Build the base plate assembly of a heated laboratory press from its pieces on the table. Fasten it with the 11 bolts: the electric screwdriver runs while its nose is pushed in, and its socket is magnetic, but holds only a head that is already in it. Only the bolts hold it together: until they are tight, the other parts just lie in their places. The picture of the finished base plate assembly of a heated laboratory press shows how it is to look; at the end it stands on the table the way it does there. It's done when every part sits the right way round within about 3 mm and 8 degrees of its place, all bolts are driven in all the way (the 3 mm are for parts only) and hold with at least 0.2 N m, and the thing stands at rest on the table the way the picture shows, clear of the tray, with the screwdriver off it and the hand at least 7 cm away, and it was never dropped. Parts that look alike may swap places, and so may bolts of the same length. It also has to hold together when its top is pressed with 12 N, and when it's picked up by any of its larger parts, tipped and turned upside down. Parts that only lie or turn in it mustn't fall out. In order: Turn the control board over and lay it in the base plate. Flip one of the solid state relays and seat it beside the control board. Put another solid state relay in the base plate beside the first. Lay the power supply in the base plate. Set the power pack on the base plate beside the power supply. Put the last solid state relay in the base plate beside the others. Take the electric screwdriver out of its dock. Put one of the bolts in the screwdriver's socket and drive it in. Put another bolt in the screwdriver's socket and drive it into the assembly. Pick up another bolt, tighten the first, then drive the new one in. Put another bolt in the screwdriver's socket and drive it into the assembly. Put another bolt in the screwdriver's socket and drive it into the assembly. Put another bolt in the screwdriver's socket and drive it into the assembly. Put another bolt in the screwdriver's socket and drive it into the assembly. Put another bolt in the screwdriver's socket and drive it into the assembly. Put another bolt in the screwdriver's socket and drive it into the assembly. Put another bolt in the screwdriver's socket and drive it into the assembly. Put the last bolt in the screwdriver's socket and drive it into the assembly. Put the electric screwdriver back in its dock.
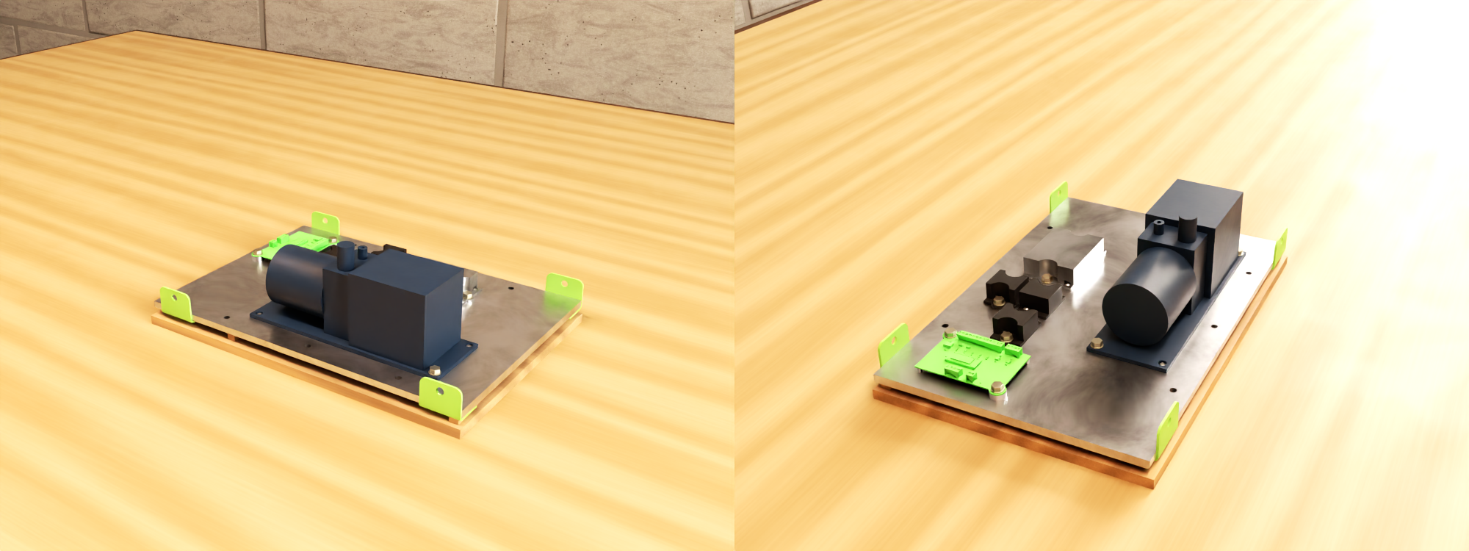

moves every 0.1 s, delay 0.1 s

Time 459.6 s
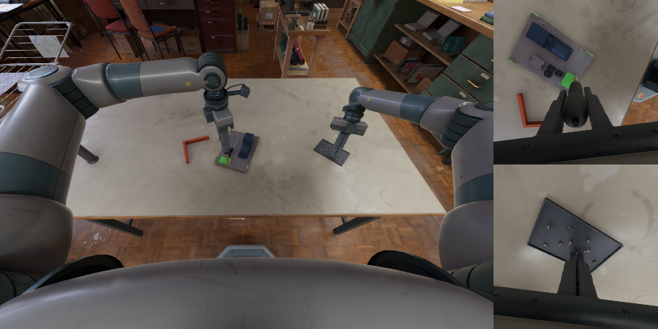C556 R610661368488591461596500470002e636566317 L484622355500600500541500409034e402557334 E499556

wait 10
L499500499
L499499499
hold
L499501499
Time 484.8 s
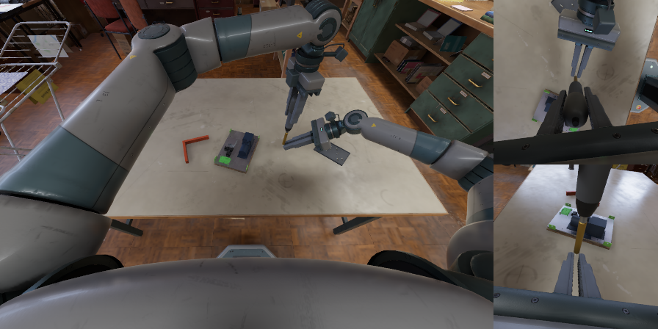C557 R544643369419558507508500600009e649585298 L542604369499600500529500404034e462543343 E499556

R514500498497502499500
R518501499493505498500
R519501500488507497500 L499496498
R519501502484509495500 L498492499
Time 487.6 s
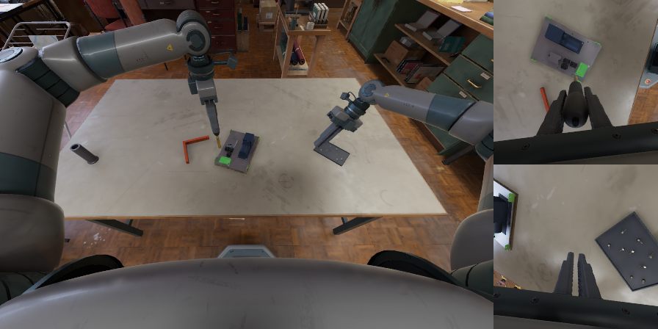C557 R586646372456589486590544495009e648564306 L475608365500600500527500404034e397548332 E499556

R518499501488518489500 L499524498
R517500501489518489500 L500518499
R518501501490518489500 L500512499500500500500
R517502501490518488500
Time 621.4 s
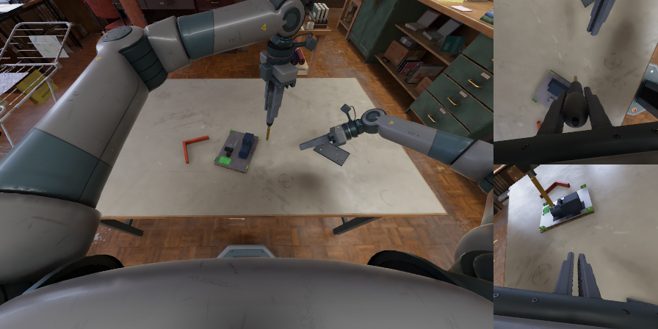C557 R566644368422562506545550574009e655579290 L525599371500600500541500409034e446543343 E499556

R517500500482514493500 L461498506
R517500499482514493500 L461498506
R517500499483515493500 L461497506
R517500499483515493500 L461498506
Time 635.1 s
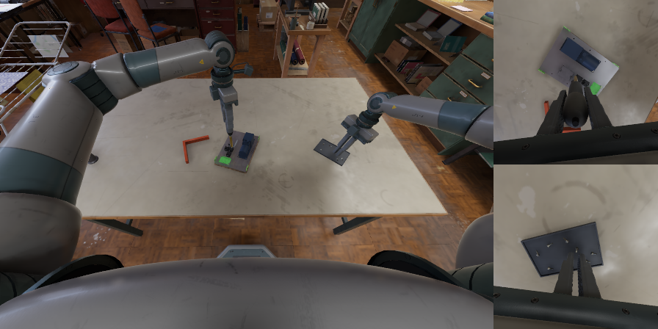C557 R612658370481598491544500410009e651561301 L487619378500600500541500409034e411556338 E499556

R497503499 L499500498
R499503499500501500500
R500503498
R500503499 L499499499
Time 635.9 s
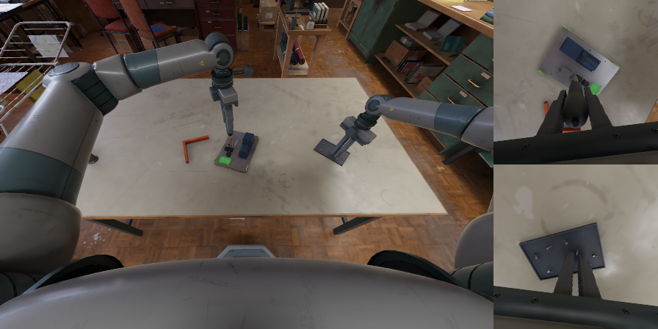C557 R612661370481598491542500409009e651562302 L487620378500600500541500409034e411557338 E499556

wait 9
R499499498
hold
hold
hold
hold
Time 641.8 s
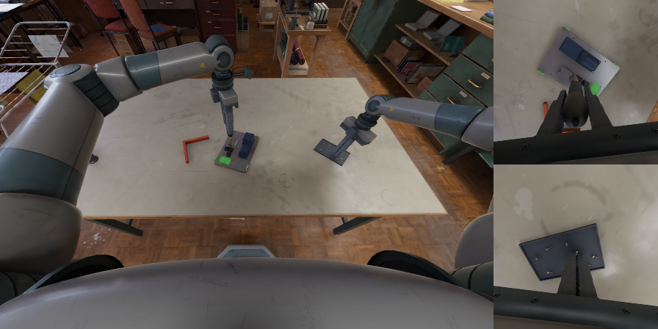C557 R612661370482598492542500409002e651562302 L487622377500600500541500409034e411558338 E499556

L500499498
hold
L500499499
L499499500
hold
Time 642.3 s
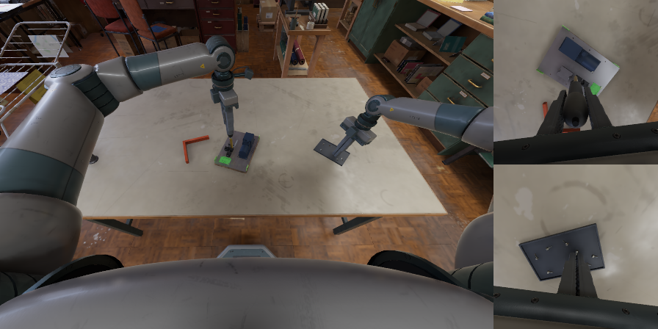C557 R612661370482598492542500409002e651562302 L487622377500600500541500409034e411558338 E499556

L498499499
hold
L499499499
hold
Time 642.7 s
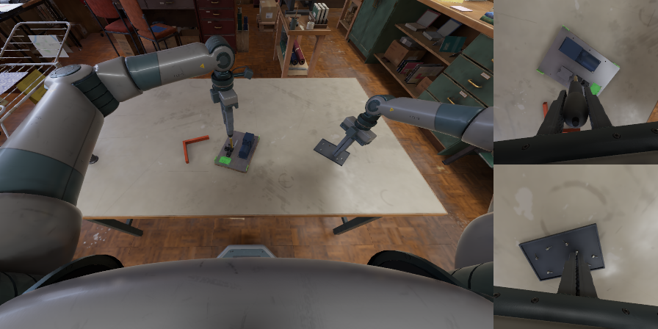C557 R612661370482598492542500409002e651562302 L487622377500600500541500409034e411558338 E499556

hold
hold
hold
hold
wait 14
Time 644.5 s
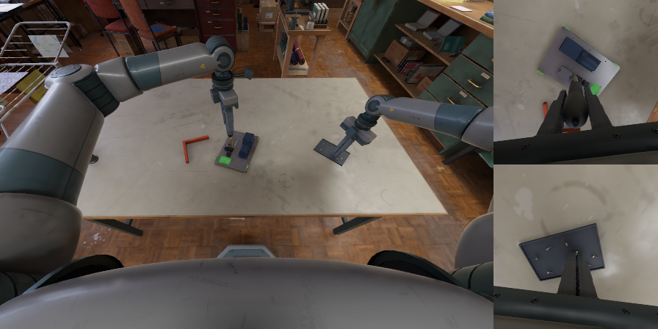C557 R612661370482598492542500409002e651562302 L487622377500600500541500409034e411558338 E499556

hold
hold
hold
hold
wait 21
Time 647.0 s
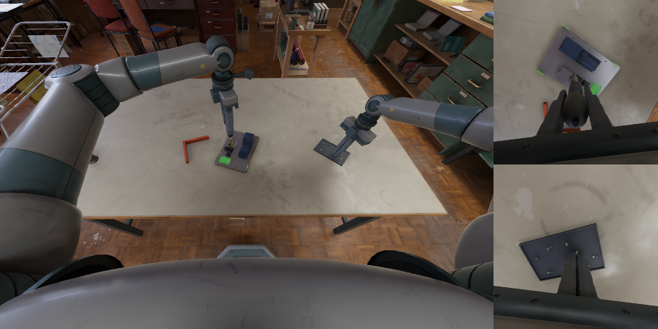C557 R612661370482598492542500409002e651562302 L487622377500600500541500409034e411558338 E499556

hold
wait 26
L499499499
L499501499
L499503499
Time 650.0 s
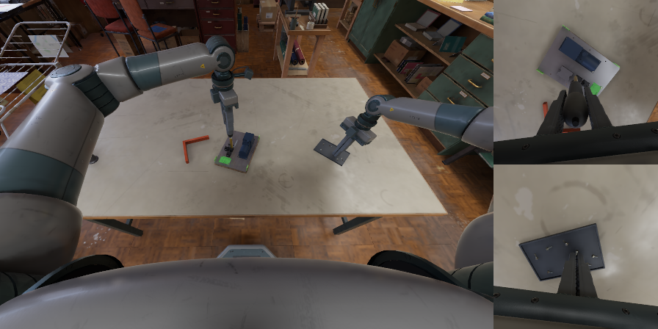C557 R612661370482598492542500409002e651562302 L487622377500600500541500409034e411558338 E499556

L499505499
hold
hold
hold
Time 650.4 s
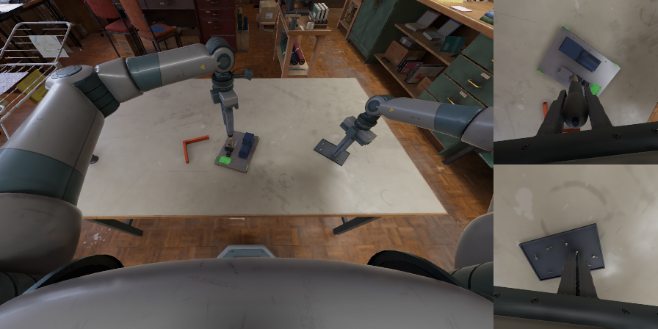C557 R601658366482598492542500409002e640559297 L476620372500600500542500409034e401556333 E499556

L499504499
hold
hold
hold
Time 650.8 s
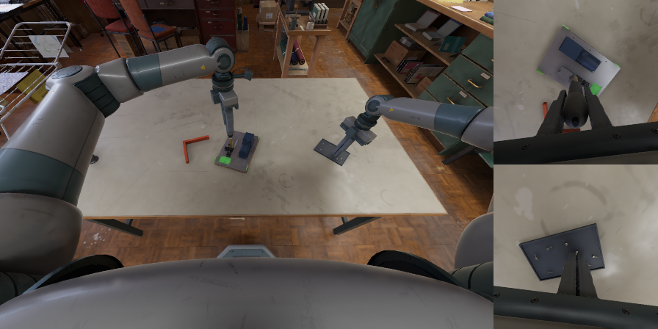C557 R601658366482598492542500409002e640559297 L476620372500600500542500409034e401556333 E499556

L499504499
hold
hold
hold
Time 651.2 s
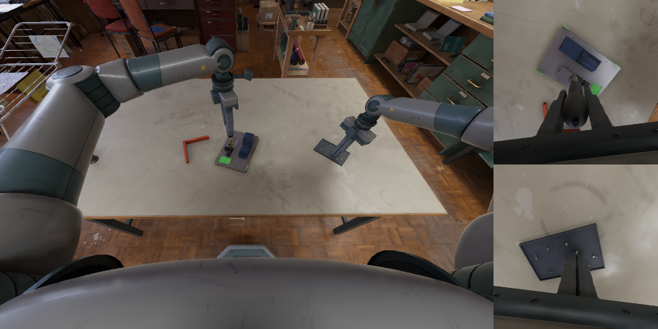C557 R601658366482598492542500409002e640559297 L476620373500600500542500409034e401556333 E499556

L499504499
hold
hold
L499504499
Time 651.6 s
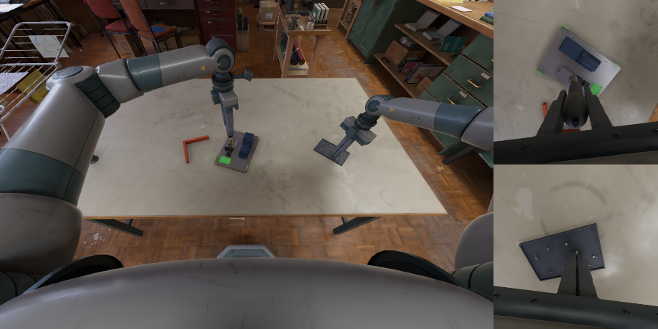C557 R601658366482598492542500409002e640559297 L476620373500600500542500409034e401556333 E499556

hold
L499504499
hold
L499504499
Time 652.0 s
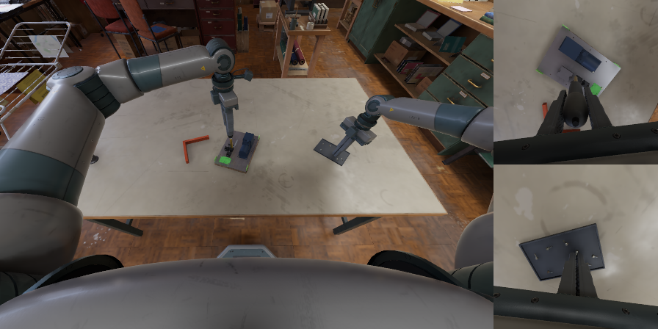C557 R601658366482598492542500409002e640559297 L476621373500600500542500409034e401556333 E499556

hold
L499504499
hold
L499504499
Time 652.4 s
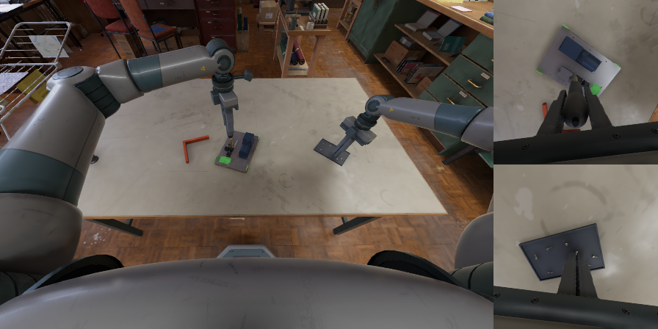C557 R601658366482598492542500409002e640559297 L476621373500600500542500409034e401556333 E499556

hold
L499504499
hold
L499504499
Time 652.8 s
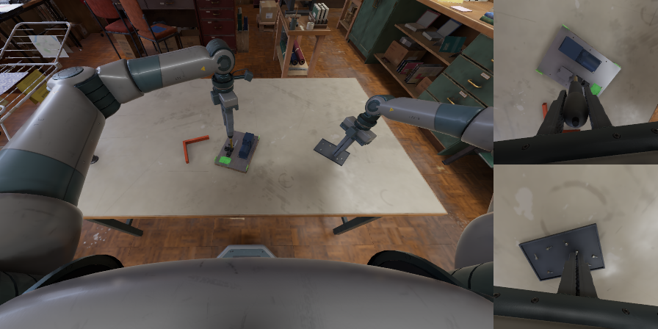C557 R601658366482598492542500409002e640559297 L476621373500600500542500409034e401556333 E499556

hold
hold
hold
hold
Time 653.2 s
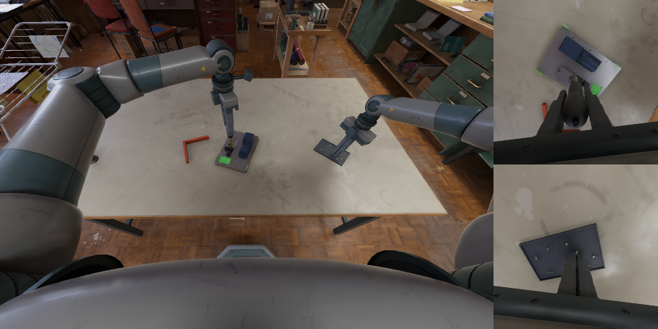C557 R601658366482598492542500409002e640559297 L476621373500600500542500409034e401556333 E499556

hold
Le502514499
hold
hold
L499504499
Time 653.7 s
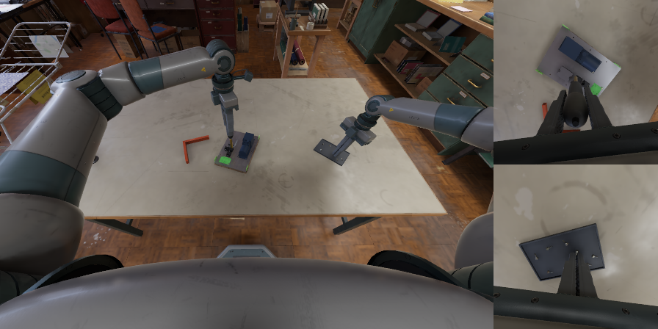C557 R601658366482598492542500409002e640559298 L476621373500600500542500409034e401559332 E499556

hold
hold
hold
hold
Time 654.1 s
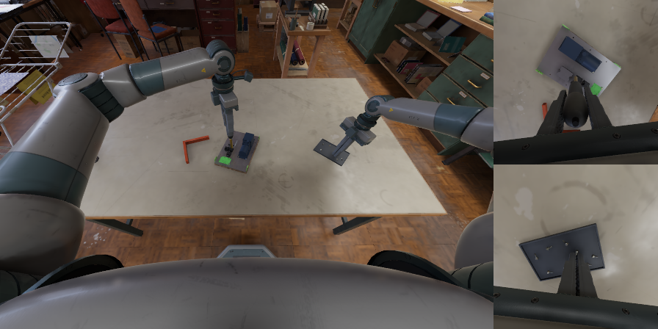C557 R601658366482598492542500409002e640559298 L476622373500600500542500409034e401560332 E499556

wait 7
R499499499500500500490
R499494498 L499500499
R499487498 L500495499
R499477499 L500486498
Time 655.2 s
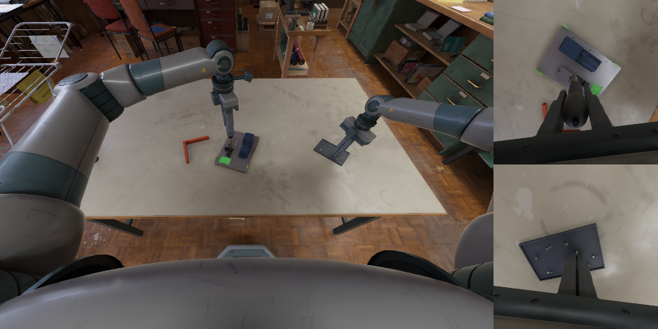C557 R601658366482598492542500409002e640559297 L476622373500600500542500409034e401559332 E499556

R500469499 L500478498
R500468499 L499469498
R500473498 L498465498
R499483498 L498470498
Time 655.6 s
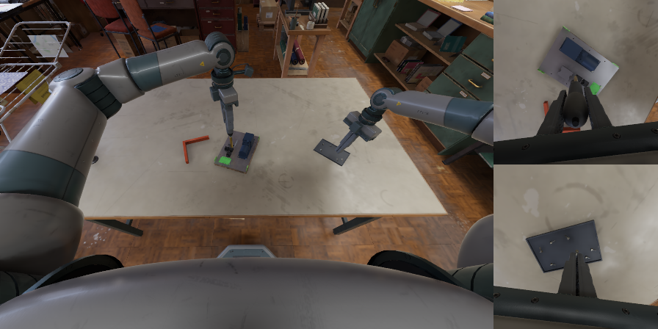C557 R612653370482598492542500409001e653558299 L487618377500600500541500409034e412559338 E499556

R499491499499500500500 L498478499
L499487499
hold
hold
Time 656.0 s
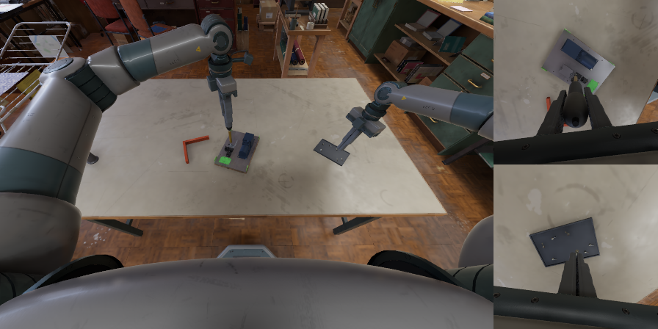C557 R612649370481598491542500409001e653557299 L487611377500600500541500409034e412555338 E499556

L499497499
hold
L499498499
hold
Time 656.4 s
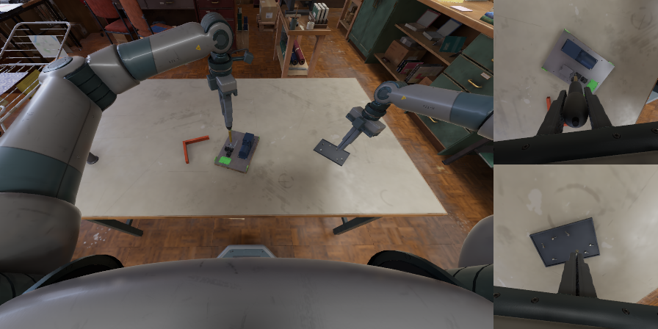C557 R612649370481598491542500409001e653557299 L487610377500600500541500409034e412554338 E499556

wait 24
R498497498501498501500 L499496499
R495495498502495502500 L499493499
R491494498503491504500 L499489499
R486494499504486507500 L499486498
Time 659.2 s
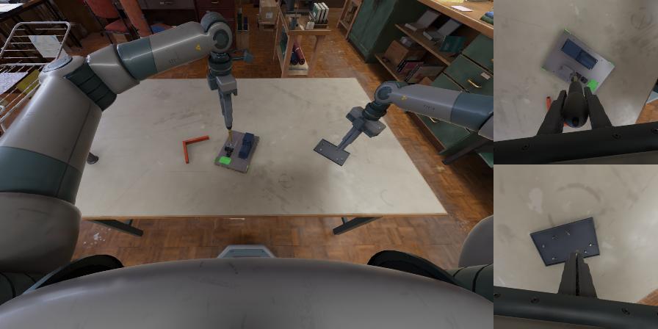C557 R612648370481598491543500410001e653557299 L487610377500600500541500409034e412554338 E499556

R482495499506483508500 L499482499
R480496499507481509500 L500478499
R479497498508480509500 L503475499e506481502
R479497497508480510500 L507473497e508473502
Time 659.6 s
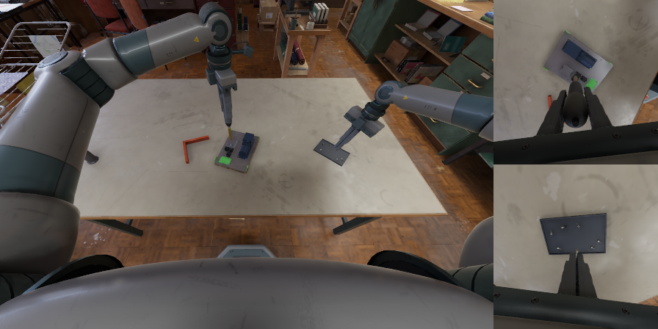C557 R607647370474596493559510420001e654558298 L487605377500600500541500409034e412551338 E499556

R478497498509480510500 L513475496500501500500
R479498498509480509500 L519480494500502500500
R479497500510480509500 L525486494
R479497499510481509500 L528491494500502500500
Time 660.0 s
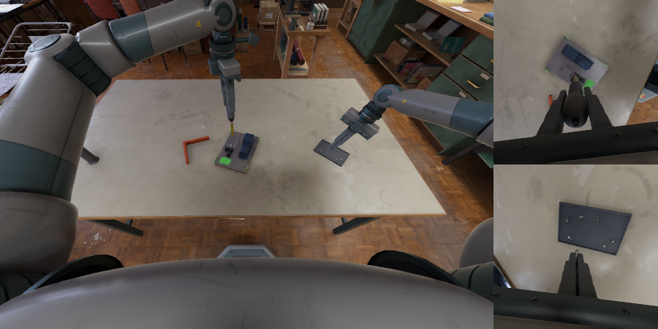C557 R600647369465594495574525437001e655560297 L491598376500600500540500408034e415544339 E499556

R479497498510481509500 L529494494500502500500
R479497498511481509500 L529495494501502499500
R480497497512481509500 L529496493501502499500
R479497498512481509500 L530496494501502499500
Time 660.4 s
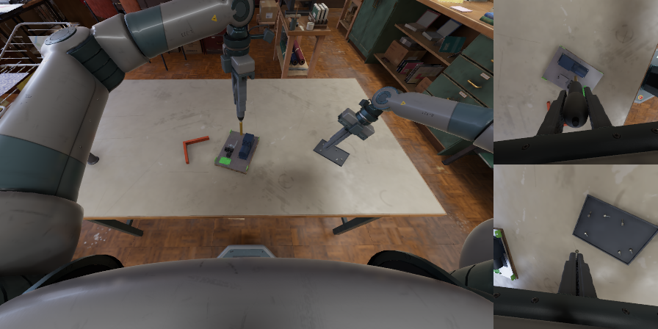C557 R594647369457590497582537456001e655563296 L499596375500600500538500408034e424543341 E499556

R480497498512482508500 L530497493500502500500
R480497499513482508500 L530497493500502500500
R480497498513482508500 L530497493500502500500
R480497498514482508500 L529497494500502499500
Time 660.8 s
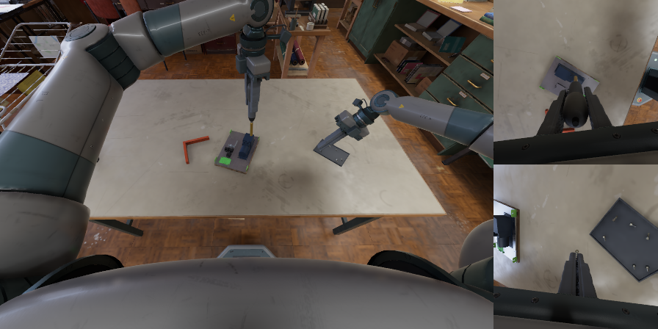C557 R588646369449586499585550481001e655566295 L510595373500600500536500407034e433542343 E499556

R480497498514483508500 L529497494500502499500
R480497499515483508500 L528497494500502499500
R480497499515483508500 L529497493501502500500
R480497499515484508500 L528497493501502500500
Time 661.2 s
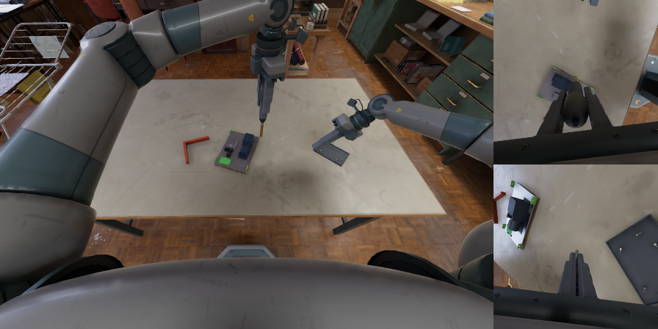C557 R580646369440580501580559510001e655569294 L521595371501600500534499406034e442541343 E499556

R480497498516484508500 L528497493501502500500
R479497498516484508500 L528496493500502499500
R479497497517485507500 L527495494500502499500
R478497497517485507500 L525495494500502499500
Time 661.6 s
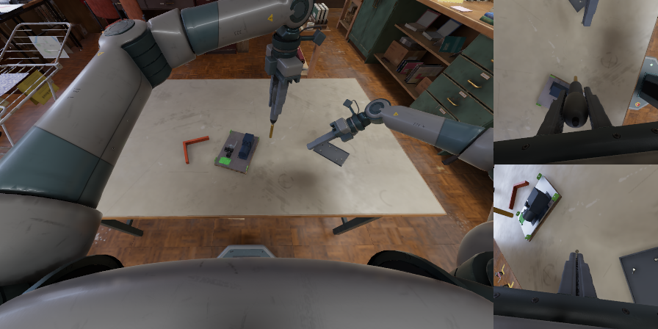C557 R574645369433574503570562536001e655573293 L531595370500600500532500405034e451541343 E499556

R478497497517486507500 L522495495500502500500
R478497498517485507500e497512502 L519496495
R479497498518486507500 L516497496501501500500e520497496
R480497498518486507500 L514498497501501500500
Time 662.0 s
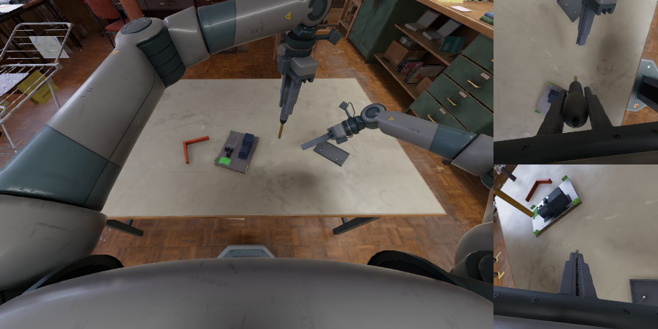C557 R567645368426567505557558559001e654576292 L539594368500600500529500404034e459540342 E499556

R480496498519487507500 L510497498
R480496498519487507500 L507496497500501499500
R480497498519488507500
R480496498519488507500
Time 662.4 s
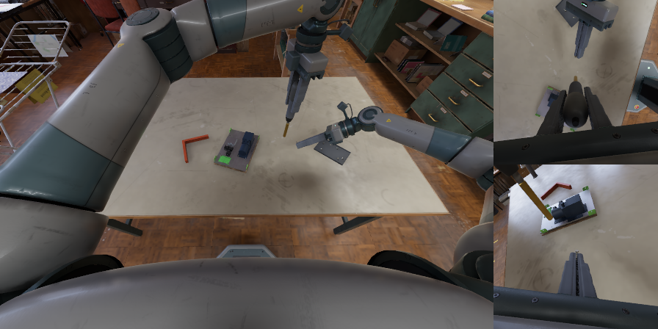C557 R558643370420560505540546579001e652580295 L541593370500600500530500405034e461538342 E499556

R480496498520489507500 L499502498500500500500
R480496498520489506500 L499508499
R481497498520489506500 L499512498
R481496498520490506500e491516500 L499513499
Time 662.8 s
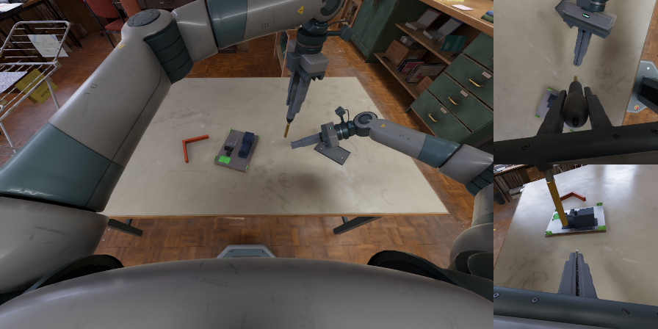C557 R552643370415552507525529592001e651586294 L542594370501600500529500404034e461539343 E499556

R482497498519491506500 L499510498
R483497497518492505500
R487498498515494504500 L499502498
R491498498511496503500 L499500499
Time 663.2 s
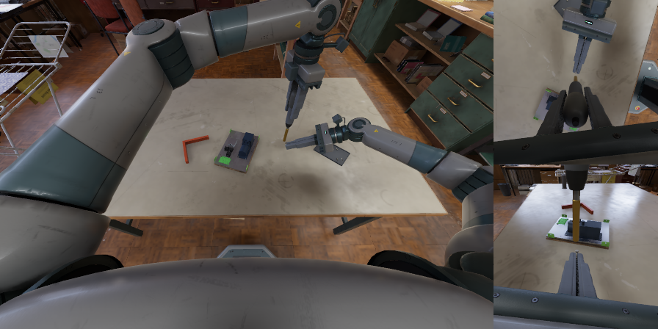C557 R548642367411544509514509599001e650591290 L544598367501600500528500404034e463540342 E499556

R495498499506498502500
R496498499503499501500
R498498499 L499499498
L499499498
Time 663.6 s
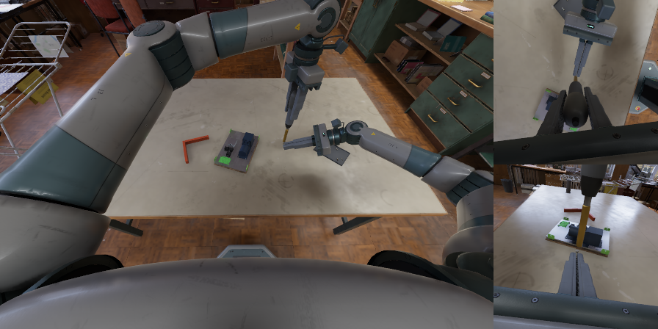C557 R546641367409541510510500599001e649594289 L544598368501600500528500404034e463541342 E499556

hold
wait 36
L499499499
L499500499
L499502498
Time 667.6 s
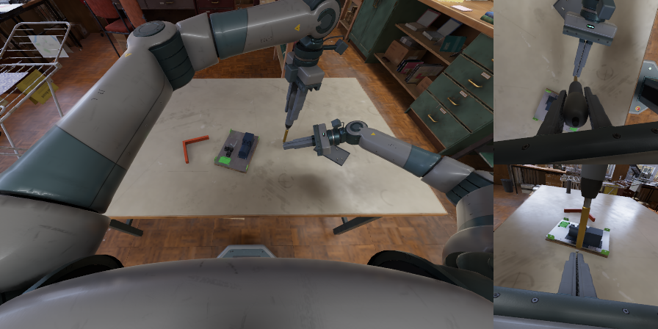C557 R546641367409541510510499599001e649594289 L544599367501600500528500404034e463541342 E499556

L499502498
L498503498500499499500
L498503498
L498502498
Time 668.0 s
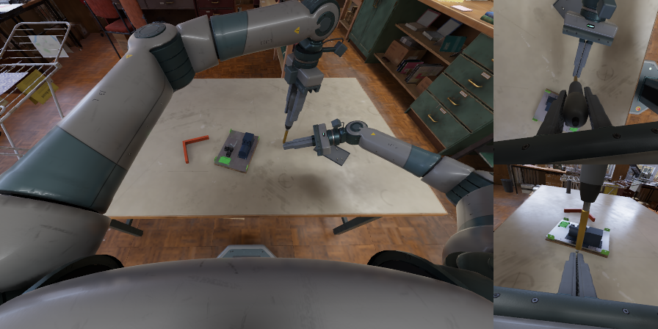C557 R546641367409541510510499599001e649594289 L544600367501600500528500404034e463542342 E499556

L498501498
L499500499
L499500500
L498499500
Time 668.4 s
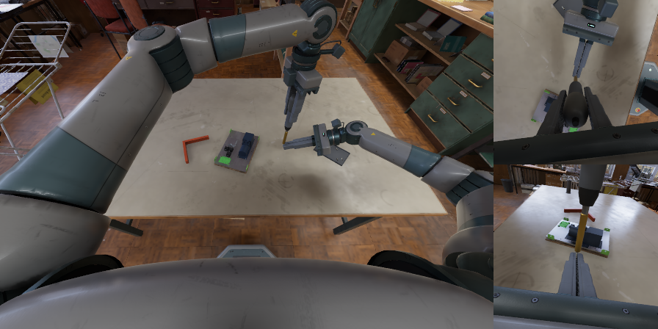C557 R546641367409541510510499599001e649594289 L544601367501600500529500404034e462542342 E499556

L497499499
L497499497
L499499497
L501498498
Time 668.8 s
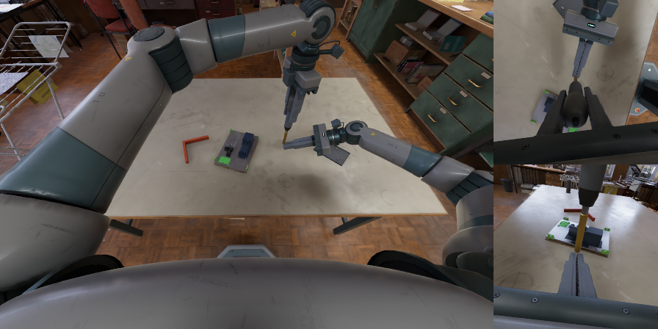C557 R546641367409541510510499599001e649594289 L544601367502600500529499404034e461543342 E499556

L501498500
L500498501
L497498501
hold
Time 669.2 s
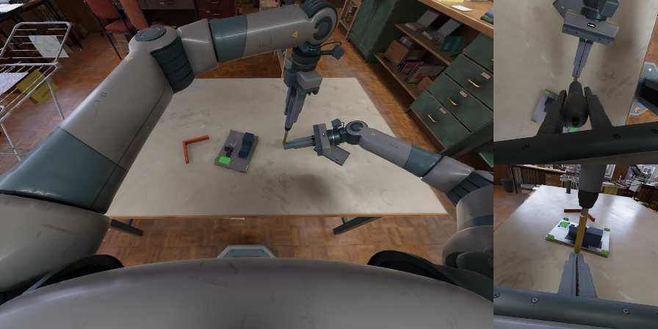C557 R546641367409541510510499599001e649594289 L544602367501600500529499404034e462543342 E499556

L497497499
L499498498501499500500
L500498498501497500500
L500498498501495500500
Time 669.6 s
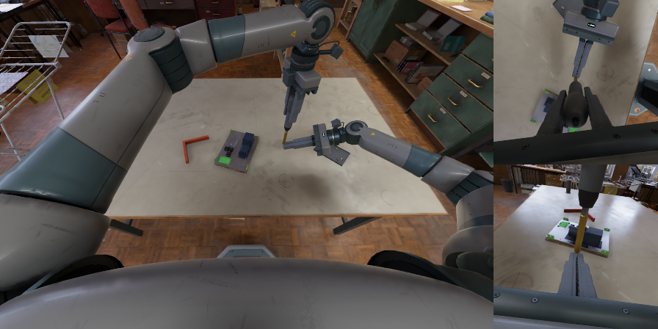C557 R546641367409541510510499599001e649594289 L544602367502600499529499404034e462543342 E499556

L499498499501493500500
L498498499501494500500
hold
hold
